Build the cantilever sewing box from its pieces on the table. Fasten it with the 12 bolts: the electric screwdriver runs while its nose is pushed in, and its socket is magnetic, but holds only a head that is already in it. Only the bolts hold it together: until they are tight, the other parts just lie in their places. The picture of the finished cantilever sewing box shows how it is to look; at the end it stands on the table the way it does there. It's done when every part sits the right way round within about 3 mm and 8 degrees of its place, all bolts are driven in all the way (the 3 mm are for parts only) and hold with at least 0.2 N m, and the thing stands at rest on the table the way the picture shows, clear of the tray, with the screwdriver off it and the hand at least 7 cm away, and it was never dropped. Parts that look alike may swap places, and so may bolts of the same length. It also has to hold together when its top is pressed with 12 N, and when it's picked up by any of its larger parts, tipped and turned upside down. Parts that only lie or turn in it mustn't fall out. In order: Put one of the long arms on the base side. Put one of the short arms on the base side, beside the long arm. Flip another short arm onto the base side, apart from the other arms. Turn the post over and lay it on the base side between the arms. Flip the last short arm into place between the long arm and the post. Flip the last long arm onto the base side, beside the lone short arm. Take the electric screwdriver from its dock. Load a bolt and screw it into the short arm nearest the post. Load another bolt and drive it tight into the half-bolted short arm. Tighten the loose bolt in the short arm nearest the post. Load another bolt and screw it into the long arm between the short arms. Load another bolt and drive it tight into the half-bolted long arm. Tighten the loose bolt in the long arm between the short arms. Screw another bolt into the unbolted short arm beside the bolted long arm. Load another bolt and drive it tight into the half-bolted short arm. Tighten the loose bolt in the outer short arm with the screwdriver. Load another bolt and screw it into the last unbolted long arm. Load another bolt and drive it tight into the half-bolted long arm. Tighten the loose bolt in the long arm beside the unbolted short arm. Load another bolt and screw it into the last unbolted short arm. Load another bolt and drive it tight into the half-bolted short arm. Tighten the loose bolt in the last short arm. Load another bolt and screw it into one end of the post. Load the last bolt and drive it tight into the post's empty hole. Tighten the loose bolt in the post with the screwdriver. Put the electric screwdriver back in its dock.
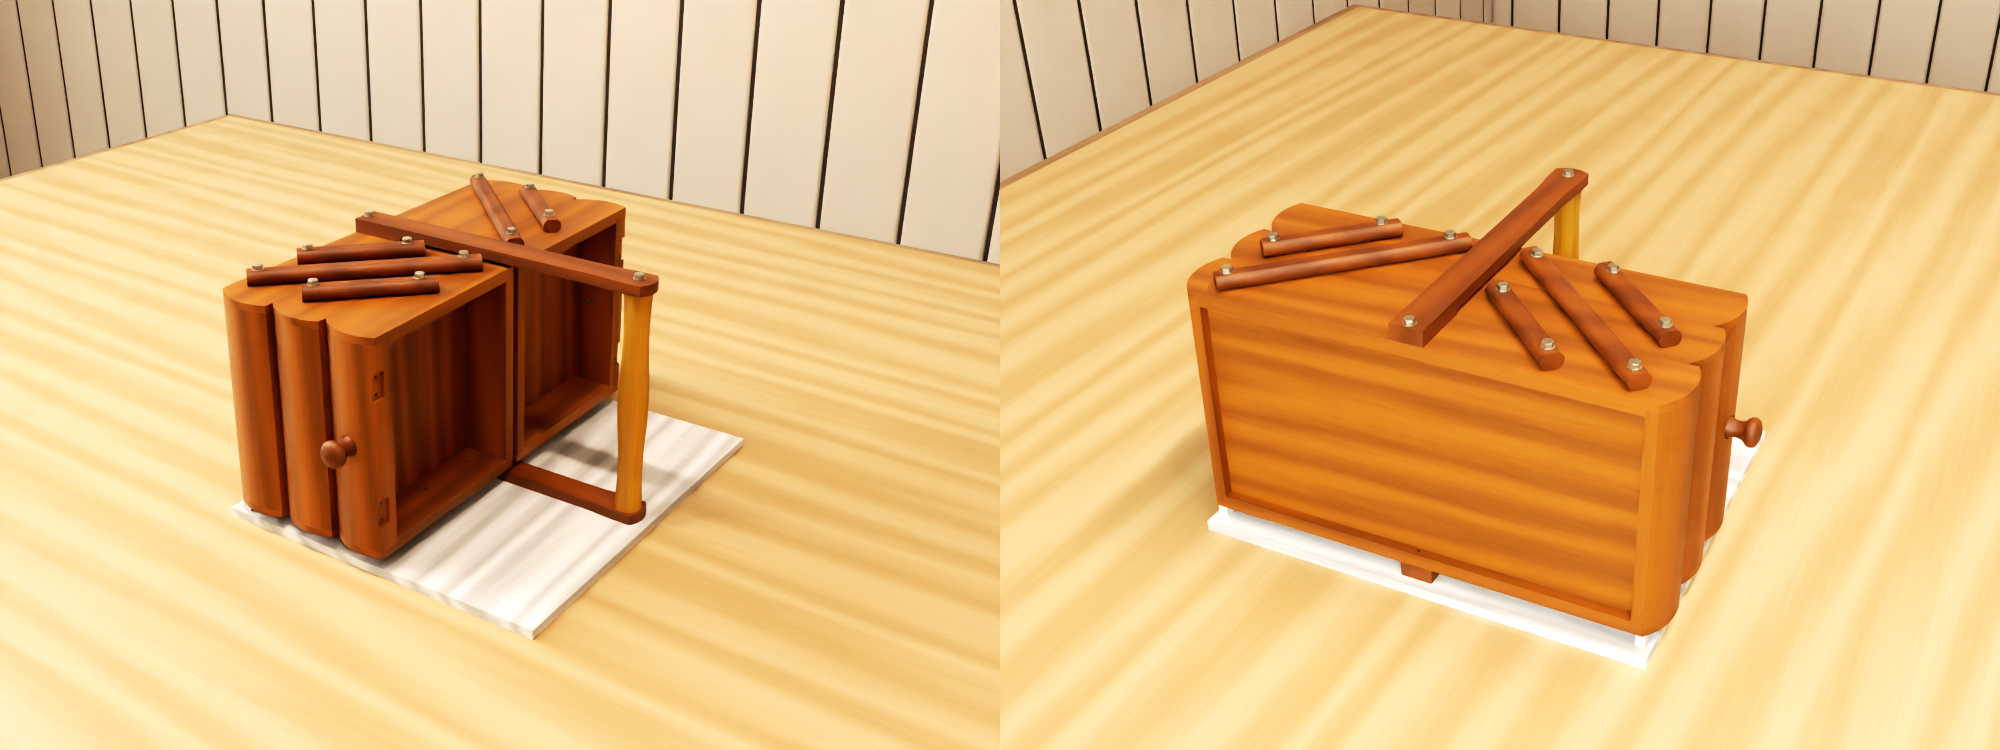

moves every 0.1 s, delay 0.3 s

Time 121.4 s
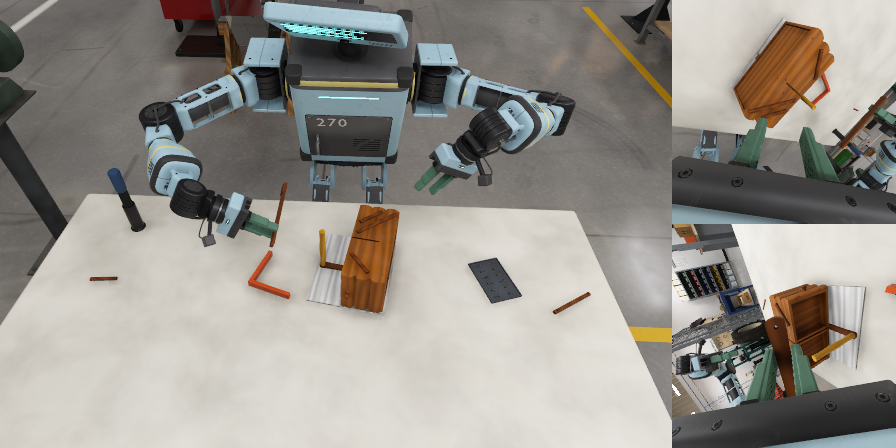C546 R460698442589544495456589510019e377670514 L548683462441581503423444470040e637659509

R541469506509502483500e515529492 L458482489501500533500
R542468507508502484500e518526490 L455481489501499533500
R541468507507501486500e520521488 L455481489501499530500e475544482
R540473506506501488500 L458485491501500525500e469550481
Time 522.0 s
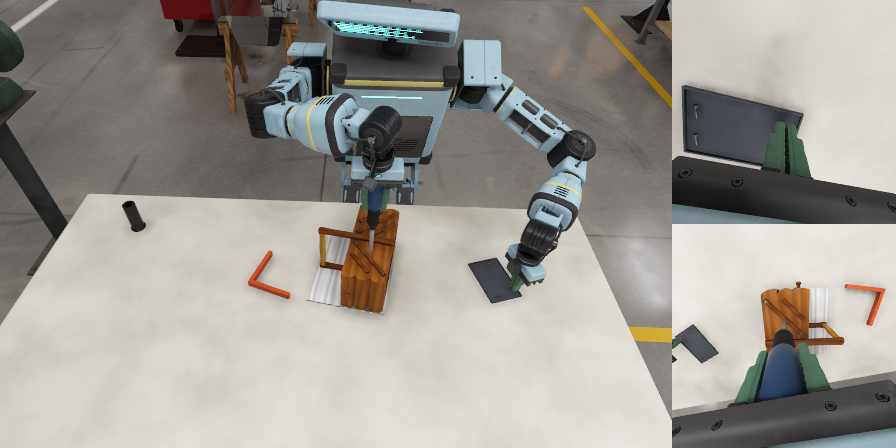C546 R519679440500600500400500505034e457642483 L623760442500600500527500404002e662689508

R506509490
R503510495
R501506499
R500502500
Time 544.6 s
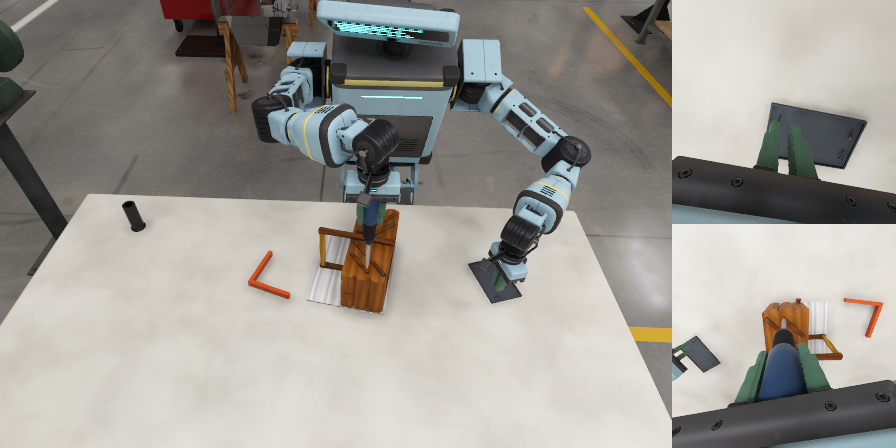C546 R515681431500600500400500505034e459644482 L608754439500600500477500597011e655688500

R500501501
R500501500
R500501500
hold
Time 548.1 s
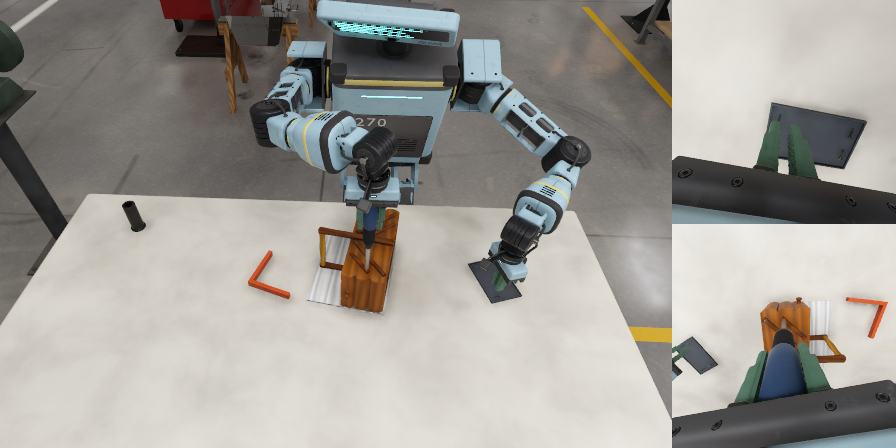C546 R515686432500600500400500505034e458647481 L608754439500600500477500597011e655688500

R500500503
R499500501
R499500499
R499499498
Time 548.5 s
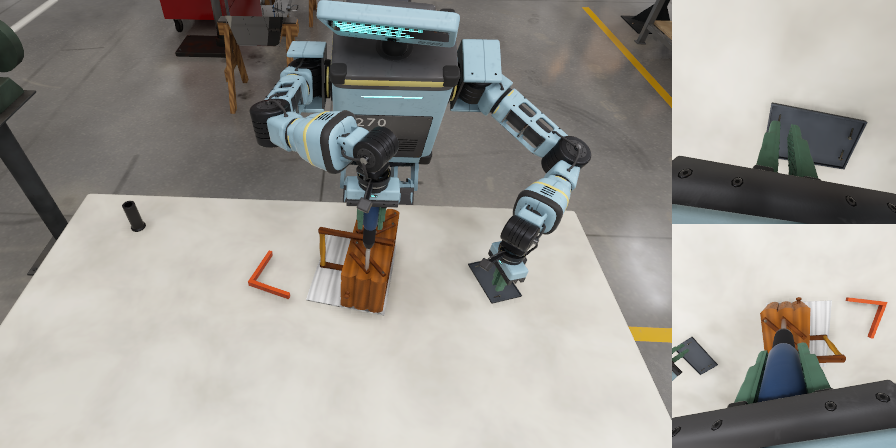C546 R515686432500600500400500505034e458647481 L608754439500600500477500597011e655688500

R499500498
hold
R501500501
hold
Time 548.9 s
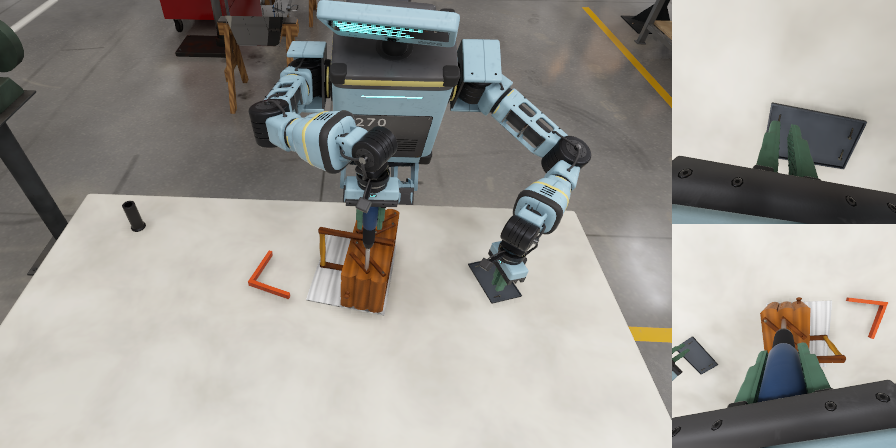C546 R515686432501600500400501505034e458647481 L608754439500600500477500597011e655688500

hold
hold
hold
Re507531495
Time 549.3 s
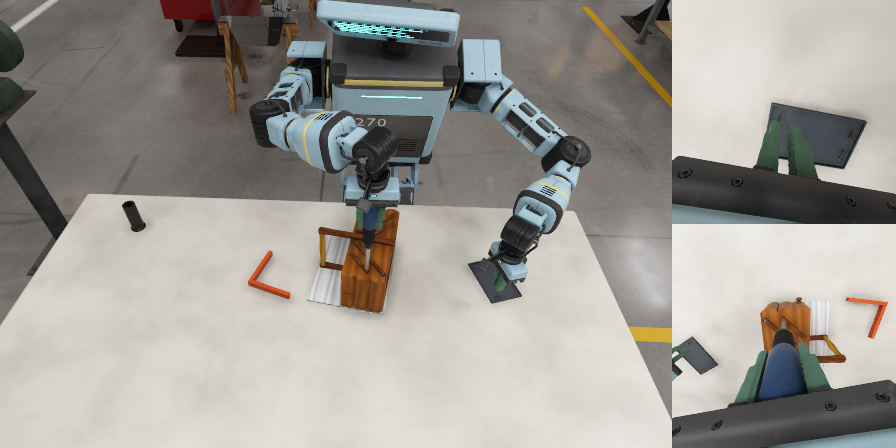C546 R515686432500600500400500505034e458647481 L608754439500600500477500597011e655688500

hold
hold
hold
hold
hold
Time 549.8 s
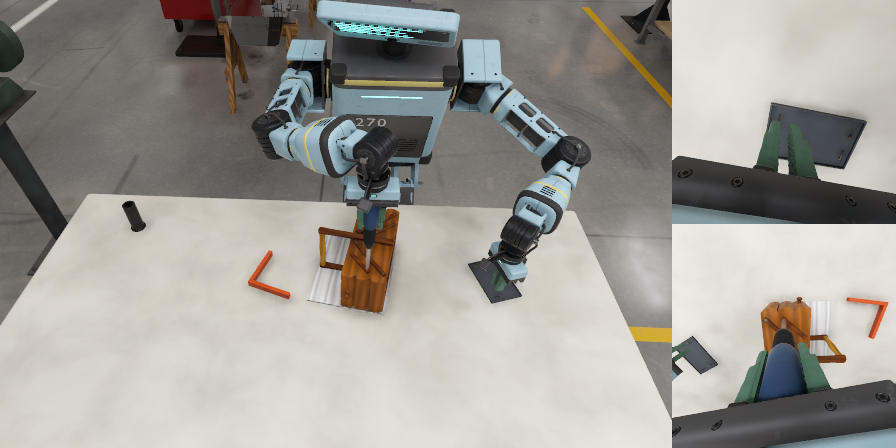C546 R515686432500600500400500505034e460655480 L608754439500600500477500597011e655688500

hold
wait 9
L501502499
R500502500 L504508498
R500503500e498496501 L506513498
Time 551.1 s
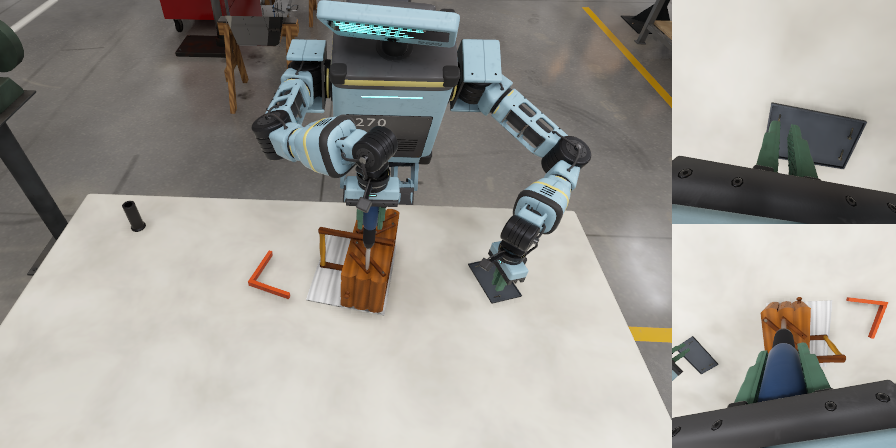C546 R515686432501600500400501505034e460655480 L608754439500600500477500597011e655688500

R500504500 L505514499
R500504500e498495501 L503513499
L501513500500501500500
Re498494501 L501510499
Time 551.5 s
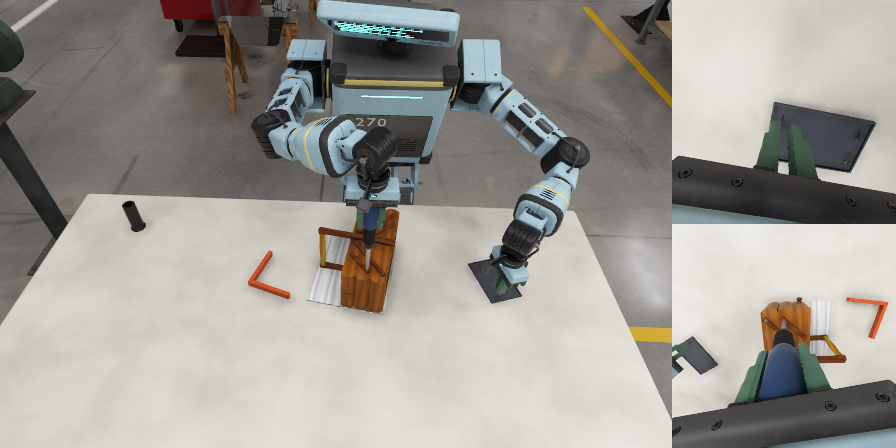C546 R515686432500600500400501505034e459654480 L610757438500600500477500597011e654689500

L500509499
Re498495501 L500506500
R500504499 L500504503
L500501505
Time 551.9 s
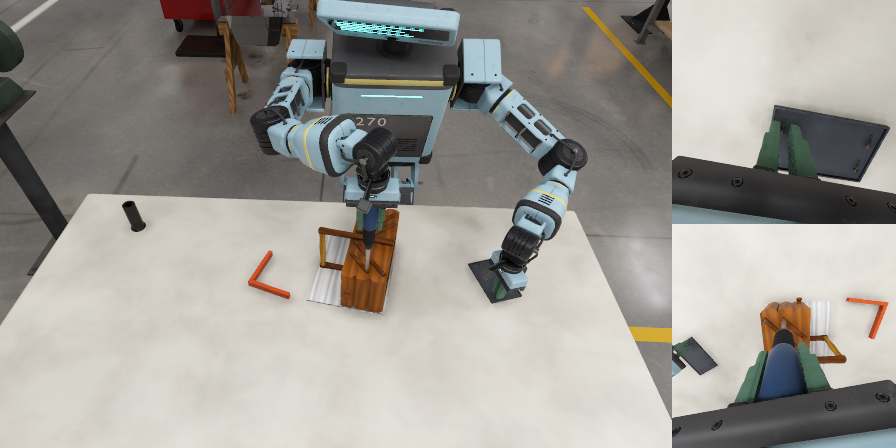C546 R515686432500600500400500505034e458652481 L611762438500600500478500598011e654691500

L499500506
L499500504
hold
L499500497
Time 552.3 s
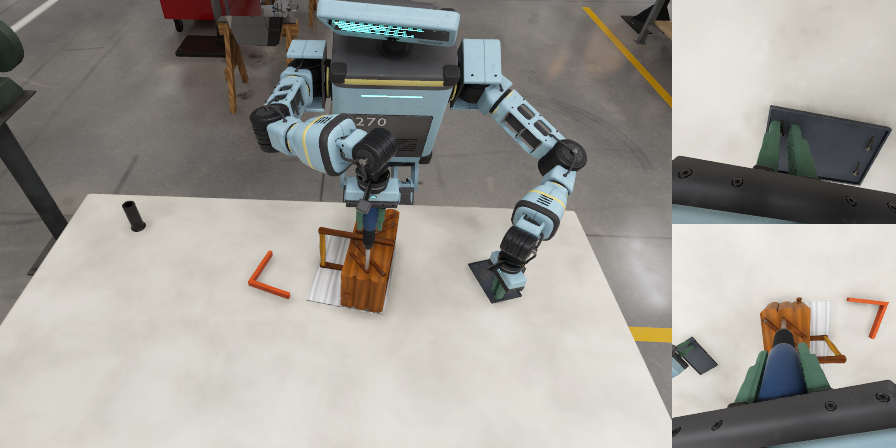C546 R515686432500600500400500505034e458651481 L611764440500600500478500598011e654692501

L495499496
L493500496
R500504500 L496502497
L499503499
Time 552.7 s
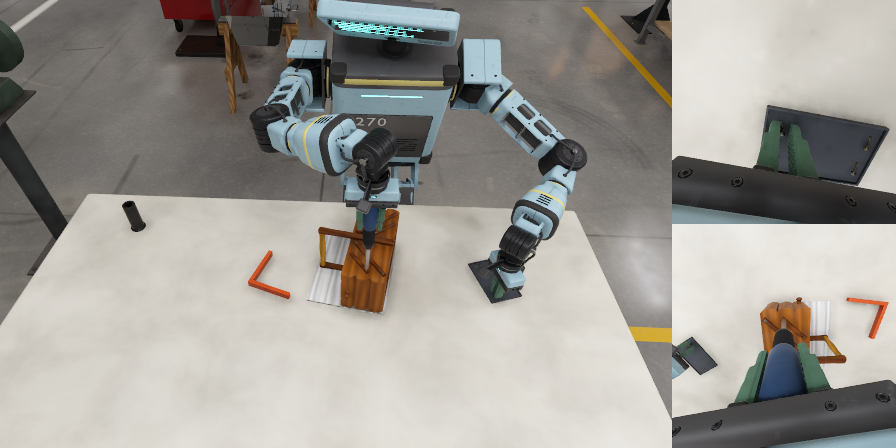C546 R515686432500600500400500505034e458651481 L610764440500600500478500598011e654692501

hold
L500502500
hold
hold
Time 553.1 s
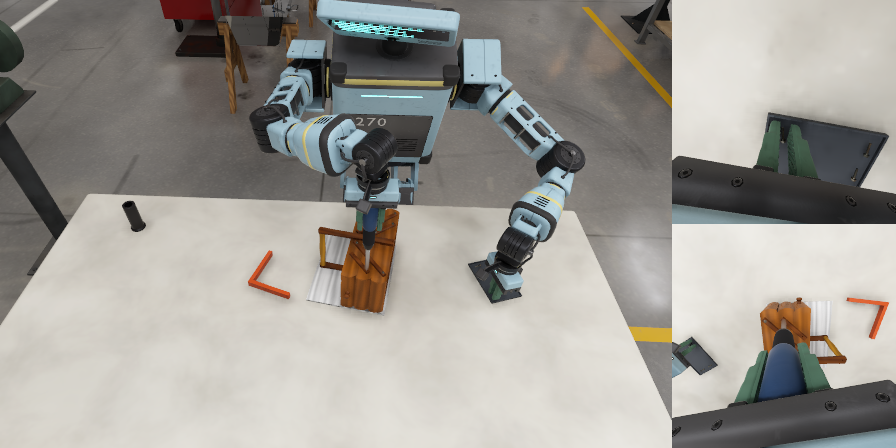C546 R515687432500600500400500505034e458651481 L609764439500600500478500598011e653692500

hold
hold
hold
hold
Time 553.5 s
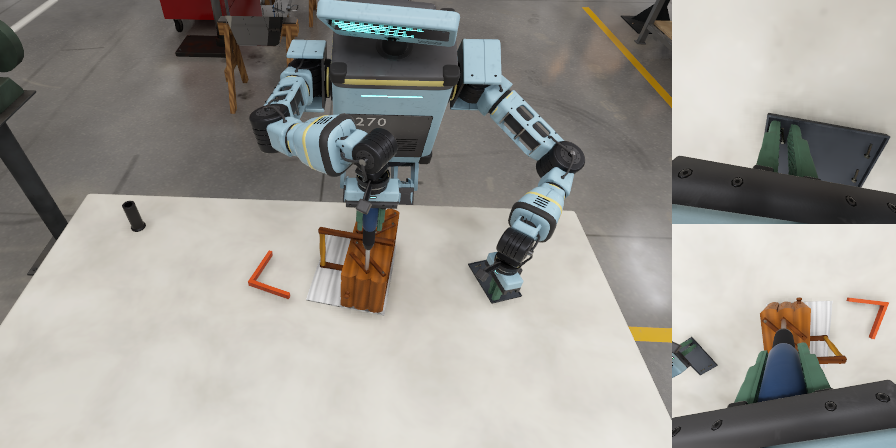C546 R515687432500600500400500505034e458651481 L609765439500600500478500598011e652693500

hold
hold
hold
hold
